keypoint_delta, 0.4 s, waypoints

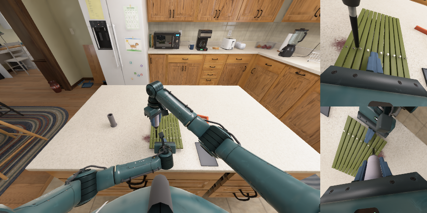R -23 440 407, 0 100 0, -71 0 -70, 34. L 26 583 385, 0 56 83, 100 0 0, 0. Base. Head 0 39. Camera 634, 0 63 78, 100 0 0

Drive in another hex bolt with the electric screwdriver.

R509501500476500477523500524 L500505500499502497499502497 E499500
